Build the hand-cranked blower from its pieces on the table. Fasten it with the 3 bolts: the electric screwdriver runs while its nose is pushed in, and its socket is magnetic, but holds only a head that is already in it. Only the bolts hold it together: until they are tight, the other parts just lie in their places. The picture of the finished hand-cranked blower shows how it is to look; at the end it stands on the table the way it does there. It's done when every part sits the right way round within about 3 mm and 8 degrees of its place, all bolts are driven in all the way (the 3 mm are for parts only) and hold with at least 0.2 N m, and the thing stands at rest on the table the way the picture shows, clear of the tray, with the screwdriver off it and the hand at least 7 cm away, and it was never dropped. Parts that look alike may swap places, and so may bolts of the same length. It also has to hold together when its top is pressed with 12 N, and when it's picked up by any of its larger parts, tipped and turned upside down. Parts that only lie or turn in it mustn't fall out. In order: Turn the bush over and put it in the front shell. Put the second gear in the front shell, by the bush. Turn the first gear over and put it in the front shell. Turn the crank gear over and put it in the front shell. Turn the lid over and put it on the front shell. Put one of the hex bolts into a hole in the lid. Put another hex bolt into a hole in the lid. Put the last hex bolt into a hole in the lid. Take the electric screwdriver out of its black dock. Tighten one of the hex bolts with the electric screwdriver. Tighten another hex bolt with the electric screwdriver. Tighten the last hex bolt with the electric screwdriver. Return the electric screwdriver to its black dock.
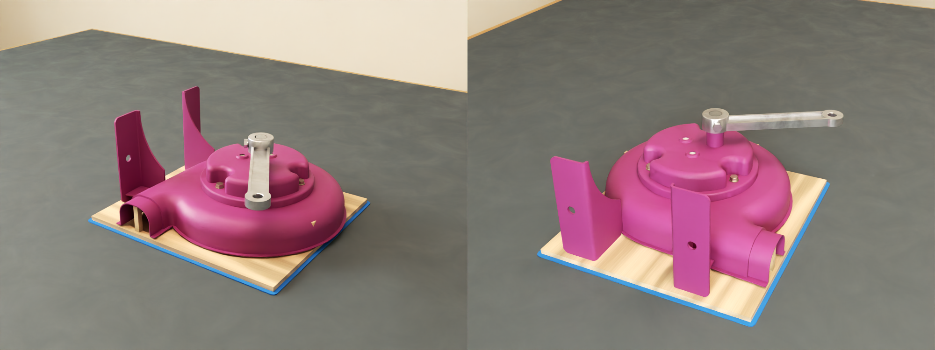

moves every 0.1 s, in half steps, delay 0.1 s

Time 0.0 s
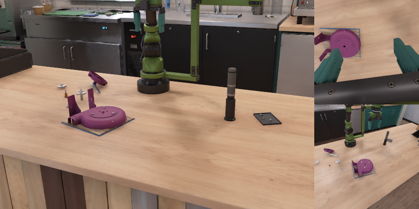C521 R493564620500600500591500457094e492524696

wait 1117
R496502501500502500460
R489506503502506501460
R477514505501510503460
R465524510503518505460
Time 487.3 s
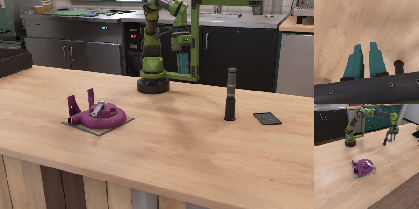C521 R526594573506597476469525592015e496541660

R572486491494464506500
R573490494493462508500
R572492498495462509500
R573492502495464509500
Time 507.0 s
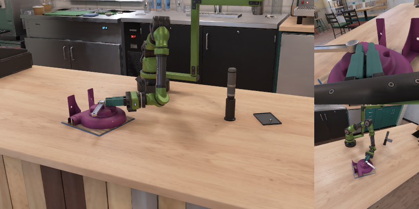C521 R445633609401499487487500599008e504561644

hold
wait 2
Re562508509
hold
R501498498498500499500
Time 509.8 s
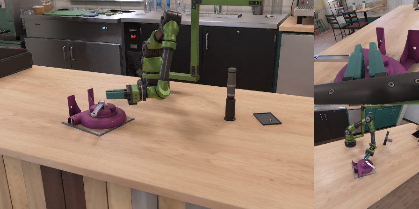C521 R447626609401499487487500599013e515557650

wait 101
R500500500500500500505
R510500503
R523502505501498498500
R543502509503494497500
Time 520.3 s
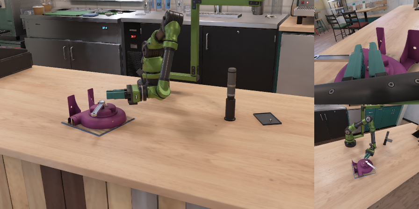C521 R447626610401499487487500599014e518557651

R560500515503494497497e514482521
R582500520504492495500e512478523
R596502520504490493500e506478521
R605504520504490493500e501482517
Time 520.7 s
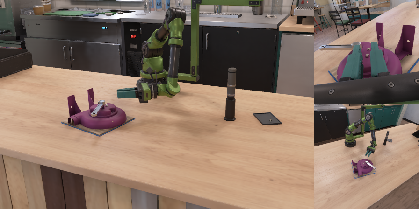C521 R460626613402503482482499598018e521554655

R606502523504490495500e499488510
R602504524506490495500e506494508
R598506522506490494500e512498508
R597506524507488492500e509500505
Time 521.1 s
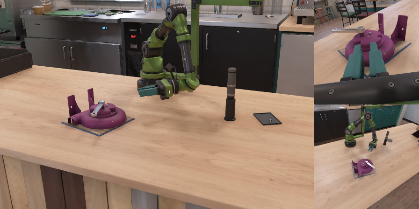C521 R482627617404508475474496597015e521551658

R598506527507486492500e506500502
R597504533507482490500e505498504
R595502536508478488500e507494511
R594500536511474487500e507492513
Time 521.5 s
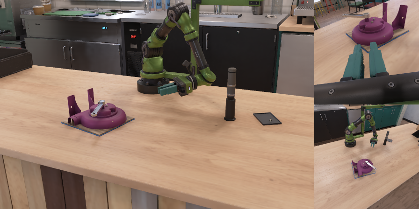C521 R504628623408516465463493593015e523550659

R591500531511472487500e505492512
R588502521511470487500
R584506512511470485500e505498506
R586510500511468485500e502506494
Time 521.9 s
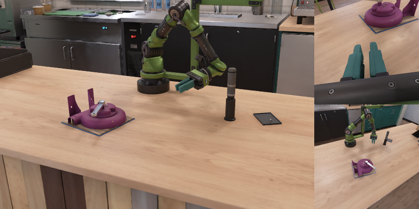C521 R523628630419528448444491583015e525549662

R590514488511468487500
R596516482511468487500e514516494
R603518480511468487500e514526483
R603520474508468488500
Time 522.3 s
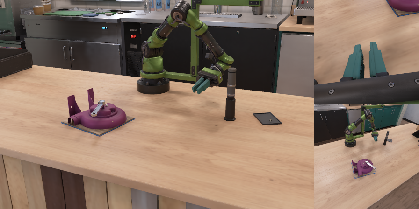C521 R543631628437540434426492566015e526550661

R599520466508470488500e516530484
R600518462506472489500
R601520460506472489500
R601522460505474491500e523538488
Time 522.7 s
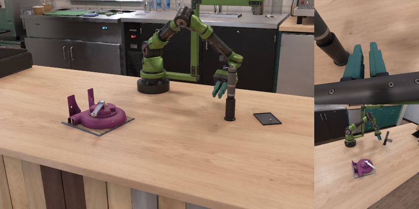C521 R564635622456549425413495549015e530557658

R598522462505476491500
R599522460505478491500e522556482
R599522458502480492500
R597522457502482494500e533562494
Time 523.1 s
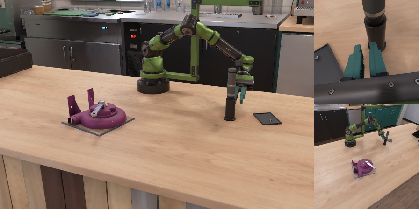C521 R586639614473554421405499532015e536566656

R600520462502480494500
R590518468502482492500e528566496
R578514472500484494500e518576491
R553512479499490496500e510566488
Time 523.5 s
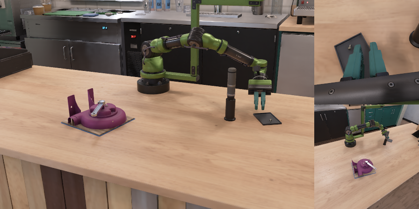C521 R607643606485557419402503520015e544580655

R530510484501494498500e504546493
R513506492501496498500
hold
R501500498
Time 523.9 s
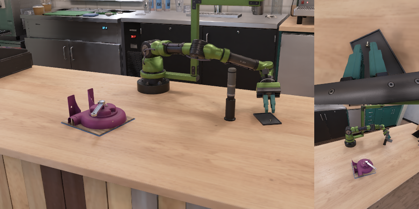C521 R614645603490558419401505515015e545590654

hold
R500500500
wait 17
R501502498
R499506489500502500500
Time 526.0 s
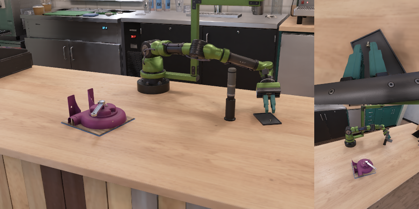C521 R615645603491558419401505515015e545590654

R496512480500504500500
R495516475500506500500
R495516475500506500500
R498514480
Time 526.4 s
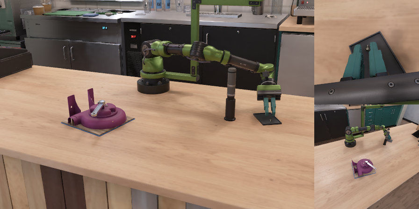C521 R614648599489558419402505518015e546593654

R498510487
R497508489
R497506489500500500496
R500504494
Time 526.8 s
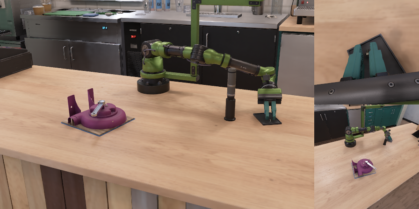C521 R613650596487558419402505519015e547596654

R501502498500500500496
hold
R500500500500500500497
hold
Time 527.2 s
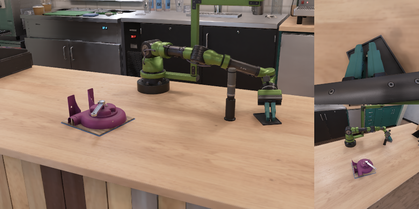C521 R613651595487558419402505519011e547597654

R500498500500500500497
hold
R500500500
hold
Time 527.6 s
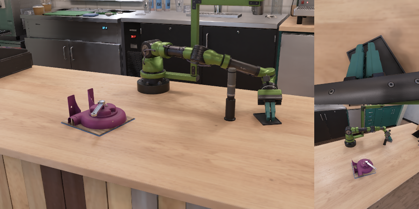C521 R613651595487558419402505519008e547596654

hold
hold
hold
Re494520492
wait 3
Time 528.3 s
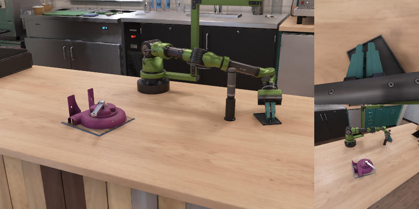C521 R613651595487558419402505519008e546599654

hold
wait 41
R500496500
R499492502
R500482500
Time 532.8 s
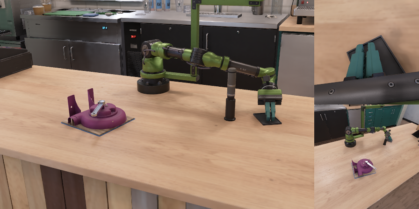C521 R613650595487558419402505519008e546599654

R501470496
R497452497
R494438500
R490420497501502498500
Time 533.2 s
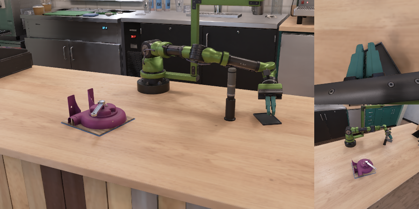C521 R613642594487558419402505519008e545595653

R487408496501502496500
R482400492502502494500
R475402492504504495500
R466404487504506493500
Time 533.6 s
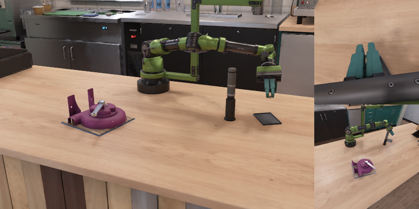C521 R609622593488559420402508520008e541582652

R459408483505506491500
R448418477508508488500
R439432474509510484500
R426442468510512482500
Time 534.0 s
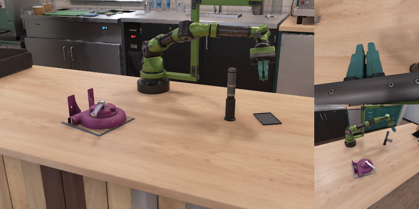C521 R600604589489564424405514526008e532569651

R417450465510514482500
R410460465512516483500
R405472468514516481500e416484480
R403482469514518481500
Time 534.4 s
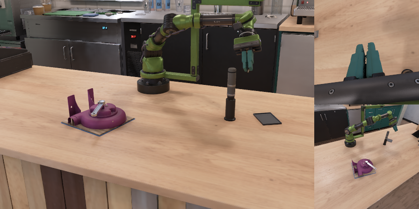C521 R582594582490571430410525537008e516561647

R404486472512518481500
R405490476512518483500e421496492
R400498479514520483500
R399506481514520481500
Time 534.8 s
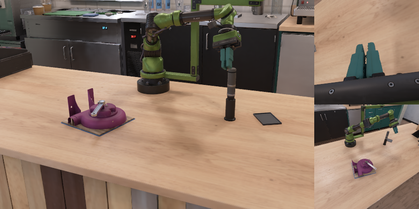C521 R561591577492578438420532551008e498559644

R400510483514520481500e421510498
R399508483514520483500
R397508482515520486500
R393512485515520486500e432516508
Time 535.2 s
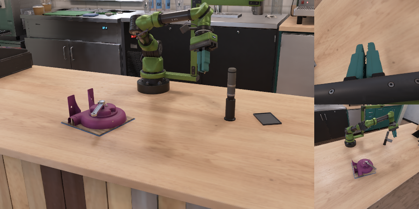C521 R539593573495585448434536566008e480561644

R392518491515522486500
R393524493514522488500
R399526493514522488500e441520513
R400524491514522488500
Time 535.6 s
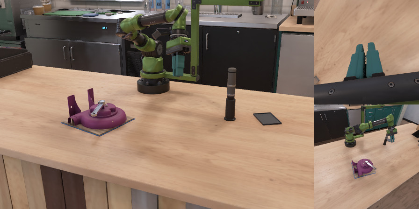C521 R516597571496591458449534579008e466564647

R401520490514522488500
R399522493516522488500e460518513
R396526499516522488500
R395532500516522490500
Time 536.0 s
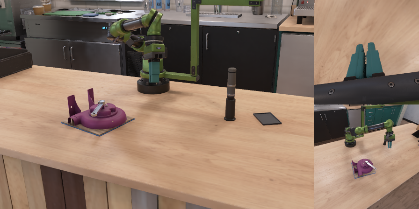C521 R494602569500595469466529589008e456568650

R394536502515522492500e466520514
R400540506514522494500
R405542508514524494500
R409544509516524495500e482522505
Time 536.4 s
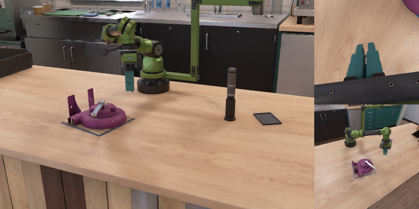C521 R472610570501598480483520596008e448572653

R409546509516522495500
R408546511516522495500
R405544514514522494500
R412538512513522493500
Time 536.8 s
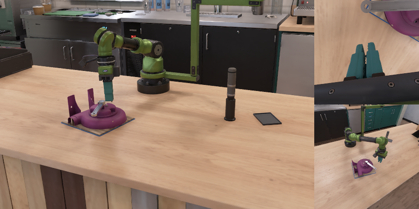C521 R453620573503600491500509600008e445577654

R422534507512518495500
R444524505509512497500
R465514504504508499500
R483506501502504501500
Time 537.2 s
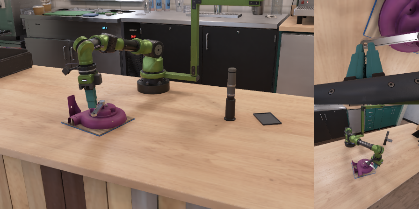C521 R438626574507600498512501599008e446580652

R496502501502502501500
R500500500
hold
hold
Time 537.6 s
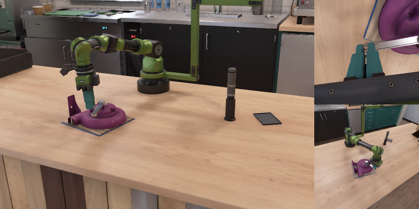C521 R437626574506600499514500599008e447580651

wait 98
R500502500
R503506499
R503508497
R504508495
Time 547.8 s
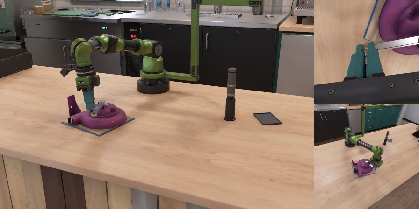C521 R437627574506600499513500599008e447581651

R503508497
R503508497
R501508498
R500508500
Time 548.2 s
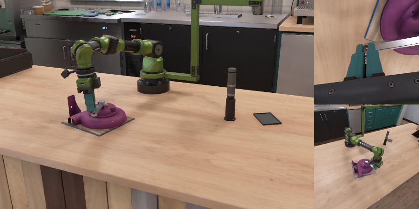C521 R438629573506600499513500599008e447582650

R497506501
R498506499
R498506499
hold
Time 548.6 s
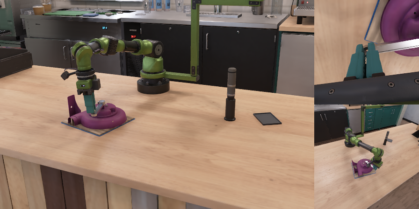C521 R437630573506600499514500599008e447582650

R499504502
R499504502
hold
R500502500
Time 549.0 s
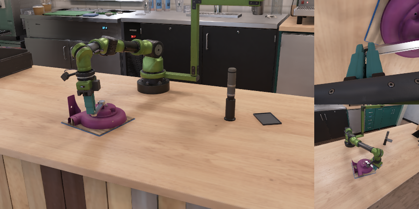C521 R437631574506600499513500599008e446583650

hold
hold
hold
Re525448500
hold
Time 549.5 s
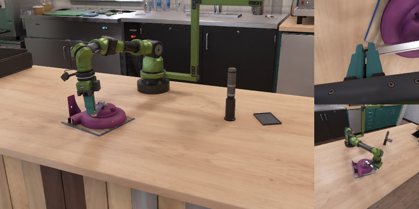C521 R437631574506600499513500599008e446583650

R494496500498502499500
hold
hold
R502500501500500500505
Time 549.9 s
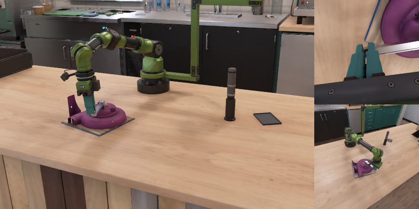C521 R437631574506600499513500599008e449576650

hold
hold
hold
R501498498
